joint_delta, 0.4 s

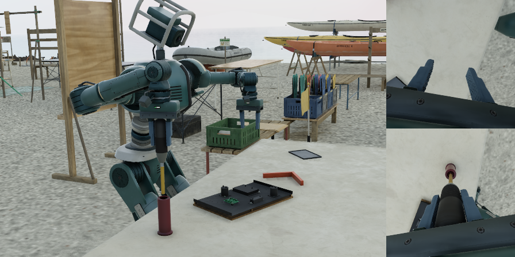R joints 82 92 -63 93 -89 109 76, 341 -553 1051, 0 0 -100, -97 -25 0, 36. L joints 76 68 -75 133 -92 94 -28, 330 250 943, 1 0 -100, -100 4 -1, 60. Torso joints 379. Base. Camera 1061 -1774 1379, -44 88 -20, 90 44 -3

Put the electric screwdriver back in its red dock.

R488507491508502478501464 L500501500500500500499500 B500500500
